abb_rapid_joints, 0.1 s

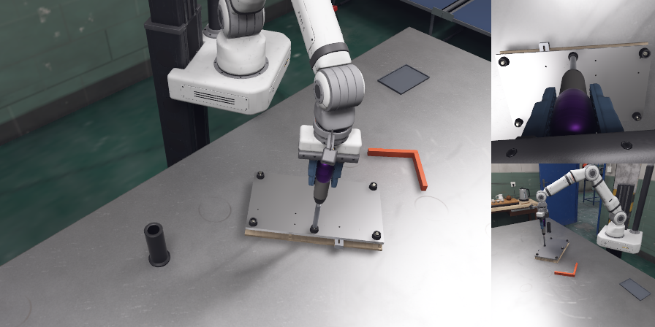R joints 55 34 87 0 60 23, 396 -486 960, 0 0 -100, -98 -21 0, 34. Torso joints 455. Base. Camera 449 -1152 1651, -22 67 -71, 95 31 0
MoveAbsJ [55.2,33.6,86.8,0.0,59.9,22.7], vmax, fine, tool0;
g_MoveTo 34.1;
Set_torso [454.8];
Set_base [0.0,0.0,0.0];

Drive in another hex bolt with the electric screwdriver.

MoveAbsJ [54.8,33.1,87.4,-0.7,59.4,23.5], vmax, fine, tool0;
g_MoveTo 0.4;
Set_base [-0.1,0.0,0.0];
